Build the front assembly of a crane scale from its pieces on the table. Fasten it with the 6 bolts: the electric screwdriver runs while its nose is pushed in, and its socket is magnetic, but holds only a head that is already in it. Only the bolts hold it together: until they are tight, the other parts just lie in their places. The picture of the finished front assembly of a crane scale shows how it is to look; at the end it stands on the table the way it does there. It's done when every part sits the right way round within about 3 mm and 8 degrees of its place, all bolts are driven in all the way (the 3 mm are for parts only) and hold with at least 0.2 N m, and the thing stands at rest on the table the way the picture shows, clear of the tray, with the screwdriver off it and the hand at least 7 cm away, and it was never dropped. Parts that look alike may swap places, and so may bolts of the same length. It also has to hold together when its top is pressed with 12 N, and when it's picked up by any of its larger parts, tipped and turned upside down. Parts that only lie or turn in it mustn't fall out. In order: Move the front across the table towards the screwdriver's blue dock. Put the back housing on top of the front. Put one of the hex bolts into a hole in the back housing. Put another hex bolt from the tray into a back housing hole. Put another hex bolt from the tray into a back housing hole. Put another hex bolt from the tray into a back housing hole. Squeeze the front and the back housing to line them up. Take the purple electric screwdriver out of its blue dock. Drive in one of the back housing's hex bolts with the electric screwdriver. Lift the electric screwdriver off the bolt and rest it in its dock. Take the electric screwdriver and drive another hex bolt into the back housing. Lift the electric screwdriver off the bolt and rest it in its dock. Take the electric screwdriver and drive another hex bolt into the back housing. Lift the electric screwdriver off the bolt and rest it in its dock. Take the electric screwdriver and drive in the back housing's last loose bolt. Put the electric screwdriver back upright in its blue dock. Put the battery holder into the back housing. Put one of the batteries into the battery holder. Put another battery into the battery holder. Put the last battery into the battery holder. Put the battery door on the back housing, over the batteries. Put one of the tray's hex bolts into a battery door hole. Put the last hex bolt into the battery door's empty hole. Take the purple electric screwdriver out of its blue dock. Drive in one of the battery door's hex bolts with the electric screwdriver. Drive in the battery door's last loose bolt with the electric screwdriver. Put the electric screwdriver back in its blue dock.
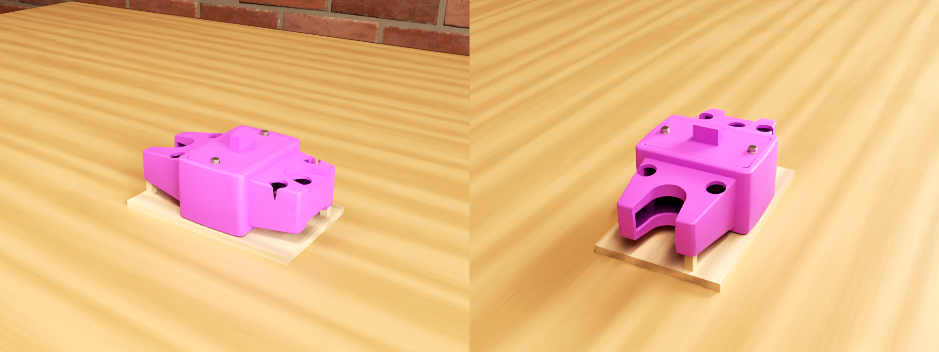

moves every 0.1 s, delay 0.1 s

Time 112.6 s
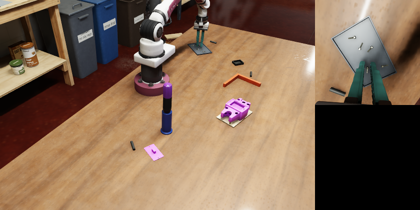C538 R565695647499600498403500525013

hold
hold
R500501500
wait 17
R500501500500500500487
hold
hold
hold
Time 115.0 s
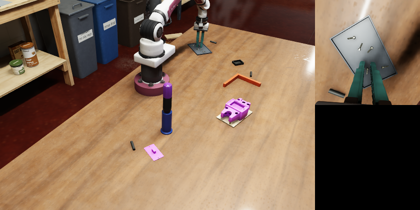C538 R565695647499600499403499525012

hold
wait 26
R500497500
R501489499
R505481495500503501500
R511477489501508503500
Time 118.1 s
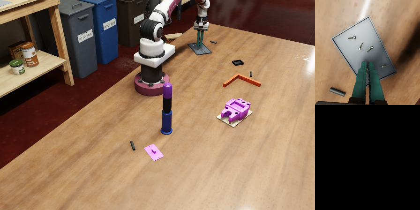C538 R566692647499600499403499525005

R517479483502512505500
R523485477502515506500
R525491474502516507500
R525495473502517507500
R524495472502517507500
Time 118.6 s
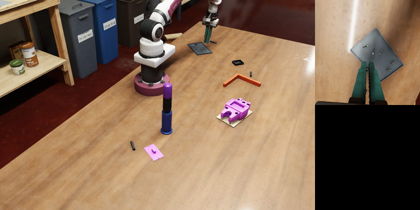C538 R575684638490599504411490545005

R523494471502517507500
R521494470502517507500
R520494470502517507500
R519494470502517507500
R518494470502517506500
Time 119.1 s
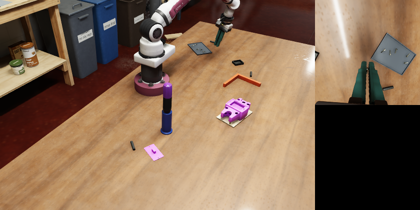C538 R588681622480597514432476570005

R517495469503517507500
R516495468503517507500
R515496468502517507500
R514496468502516507500
R513496468503516508500
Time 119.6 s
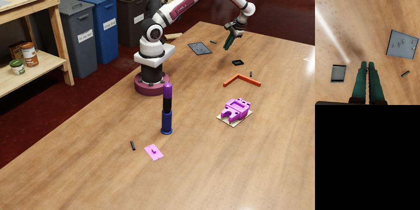C538 R597678606474593527461465585005

R512495467503517508500
R511495467503517508500
R510496467503516507500
R509496466503516507500
R508496466504516508500
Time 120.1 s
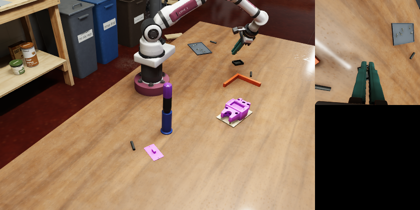C538 R604675588472587541494456590005

R506496466504516508500
R505496466504516508500
R504496466504516508500
R503496466504516508500
R502496466505516509500
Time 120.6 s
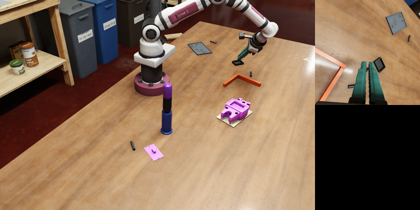C538 R608673569475579556528450582005

R501496466505516509500
R500497466505516508500
R499497465505515508500
R497497465506515508500
R496497466506515509500
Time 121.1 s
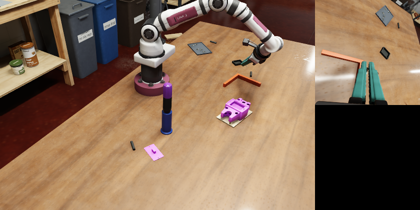C538 R609671550482569570557449564005

R495497467506515509500
R495498467506515508500
R493498467507515508500
R491498466507515509500
R490498466508515509500
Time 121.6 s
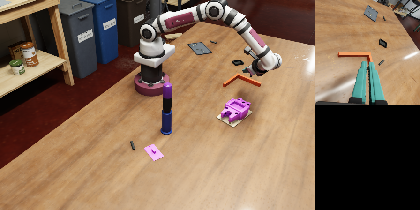C538 R606670531495558581580454538005

R490498467508514508500
R488499468508514508500
R487499468508514508500
R486498469509514508500
R485498469510514508500
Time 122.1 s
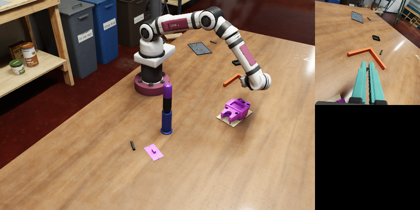C538 R600669512510545589593463508005

R483499469510514507500
R482499470510513507500
R481499471511513507500
R480500471511513507500
R479500472512513507500
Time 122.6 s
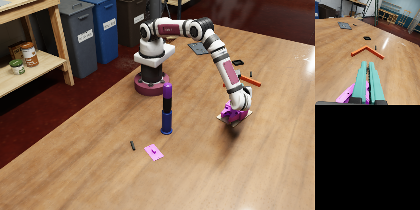C538 R590669495529530591595477477005

R478500473512512506500
R479505476511511505500
R481515481509509504500
R487521487506506503500
R494520494503503502500
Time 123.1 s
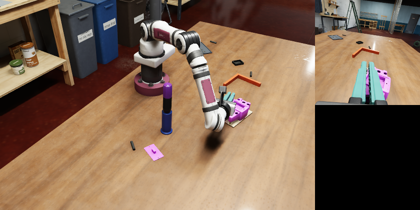C538 R578672482546515587589494454005

R498514499
R500507500
hold
hold
hold
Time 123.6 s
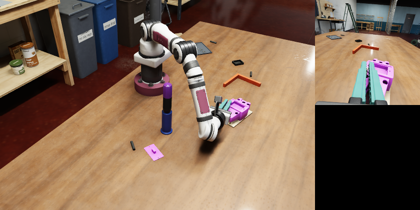C538 R577678480548514586588497452005

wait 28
R500502500
R499507501501500499500
R499509501
R499509500501501499500
R500506500
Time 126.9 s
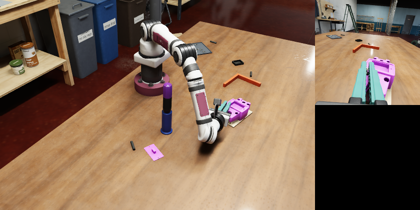C538 R577681480548512587588496452005

R500503500
hold
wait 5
R501501500500500501500
R501501500499500502500
hold
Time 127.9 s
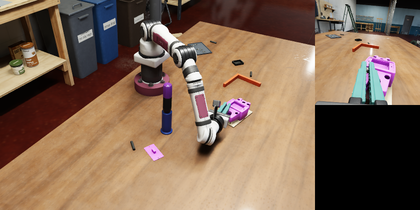C538 R577682480549512586587496451005

R500501500
R500502500
hold
R500501500
R500501500
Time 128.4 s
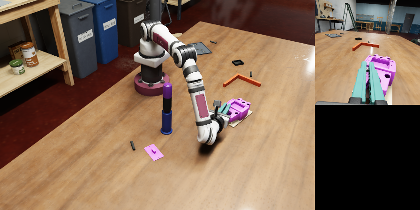C538 R577683480549514586587497451005

hold
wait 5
R500500500500500500514
R500500500500500500505
hold
hold
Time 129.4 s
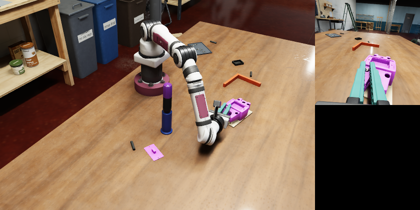C538 R577683480549514586587497451010

R500498500
R500493500
R499487498
R498482495
R497480493500500500512
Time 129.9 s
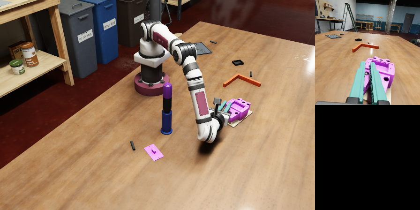C538 R576679480549514586587497451010

R496483494
R497488495
hold
hold
hold
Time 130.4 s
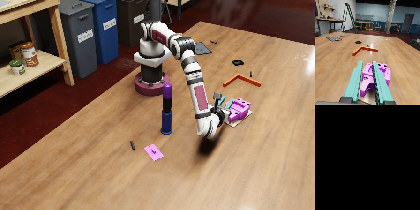C538 R575673477549514586587497451022

R500499500
hold
hold
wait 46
R502500503499498499500
R506500506497496498500
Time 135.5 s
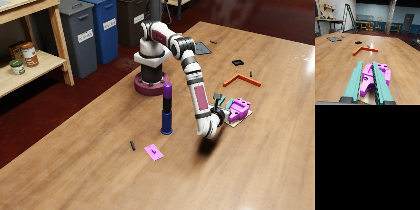C538 R575673477549514586587497451022

R511499510494494496500
R515499514491493493500
R517498517490491492500
R519498520489489491500
R519498522489489491500
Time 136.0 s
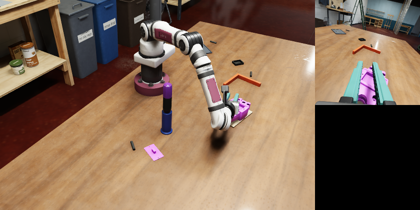C538 R584672486537523590592479468022

R518499522490489491500
R517499522490488490500
R517499522490488490500
R515499523491488490500
R514499524492488490500
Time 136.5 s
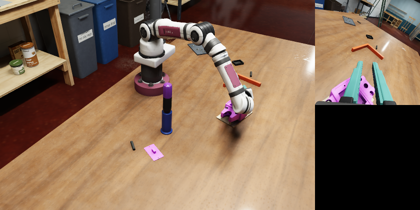C538 R593671497523534591592461492022

R514499524492487490500
R514500524491487490500
R513500525492487490500
R513500525493487490500
R512500525493487489500
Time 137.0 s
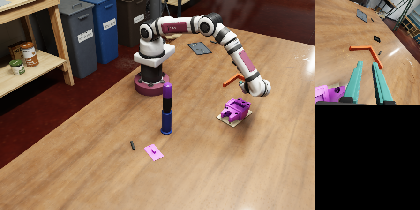C538 R600670511508545589581446520022

R511499525493487489500
R510499526494486490500
R510500526494486490500
R509501526494486490500
R508501527495486490500
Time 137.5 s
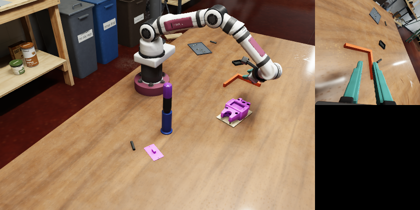C538 R606670525495555583561436546022

R506501527495486490500
R505500527496486490500
R505500528496485490500
R505500528496485490500
R505500527496485490500
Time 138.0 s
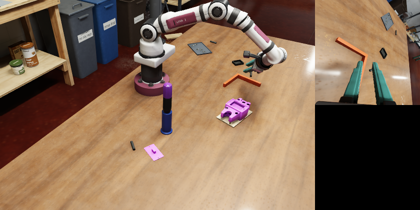C538 R609670541484564575533432565022

R504500527496485490500
R503500528497485490500
R502501528497485490500
R501501528497485490500
R500501528498485491500
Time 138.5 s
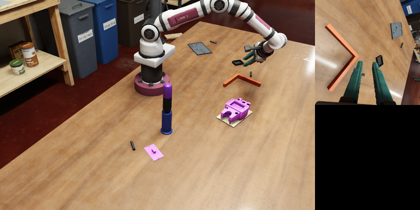C538 R610670558476574563497434575022

R500501528498485491500
R499502528498484491500
R498502528498484491500
R497501527498484491500
R496501527498484492500
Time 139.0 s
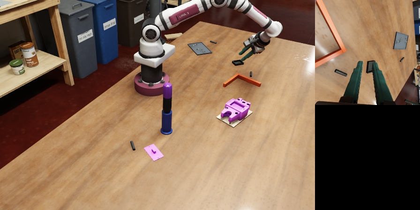C538 R609671571472580553468440573022

R496502528498484492500
R495502528499484492500
R495502528499484492500
R494502528499484492500
R493502528499484492500
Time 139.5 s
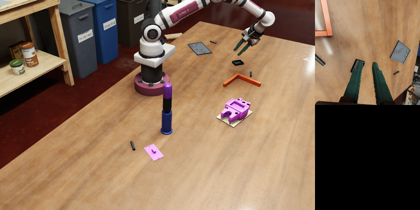C538 R605672588470587540436450559022

R492501527499484492500
R492502527499483492500
R491502527499483493500
R490502527499483493500
R489502527499484493500
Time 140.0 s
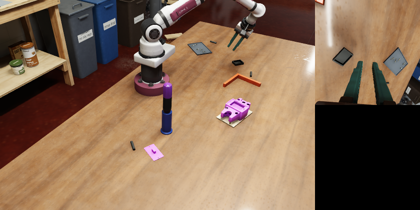C538 R600673601471591529417461539022

R489503526499484493500
R488503526500483493500
R487503526500483493500
R487503526499483493500
R486503525499483494500
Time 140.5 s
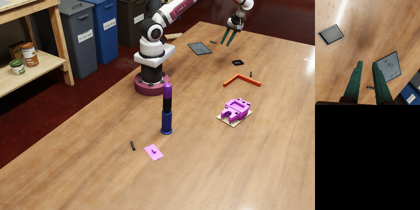C538 R593675615475595519404473511022

R485503525499483494500
R485503525499483494500
R484503524500483494500
R483503524500483494500
R483503524499482494500
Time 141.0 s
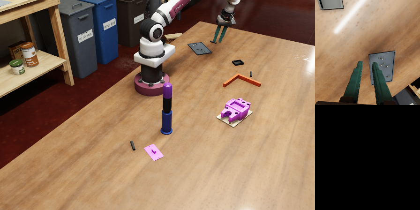C538 R585677627482598510403484480022

R482503524499482494500
R482503523499483495500
R481503523499483495500
R480503522499483495500
R479503522499483494500
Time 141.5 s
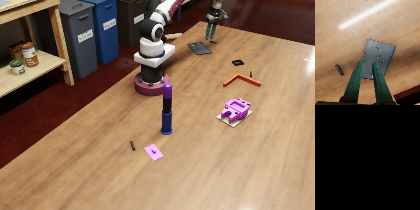C538 R575679639490599502414493450022

R478504522499482495500
R478505521499483495500
R482513517500485496500
R486521514500488497500
R491522508500493498500
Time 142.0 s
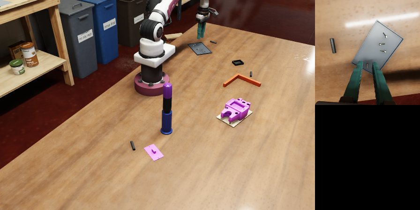C538 R564684649499600498432498427022

R496517503
R499510501
hold
hold
hold
hold
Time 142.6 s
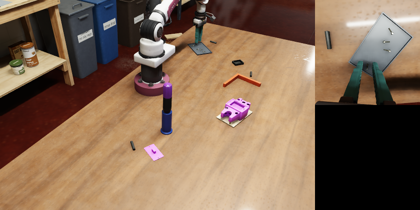C538 R563690650501600498435499424022

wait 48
R500502500500500500490
R500506500
R500509500500501500500
R500509500
R500507500
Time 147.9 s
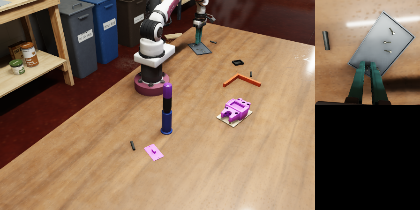C538 R563693650500600498434499425012

R500506500
R500506500
R500505500
R500504500
hold
